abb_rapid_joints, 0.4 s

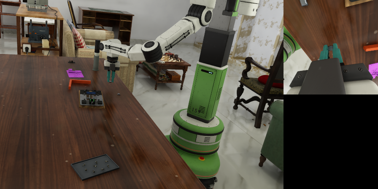R joints 12 56 91 84 -57 -86 -143, 549 -421 52, -1 0 -100, 71 -70 0, 16. Torso joints 485. Base. Camera 1862 640 629, -79 -49 -36, -56 82 13
MoveAbsJ [11.9,56.4,91.0,83.9,-57.0,-85.6,-142.7], vmax, fine, tool0;
g_MoveTo 15.9;
Set_torso [485.0];
Set_base [0.0,0.0,0.0];

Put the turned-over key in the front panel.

MoveAbsJ [7.3,59.3,89.0,76.9,-59.7,-84.3,-131.4], vmax, fine, tool0;
g_MoveTo 0.0;
Set_base [0.0,0.1,0.0];
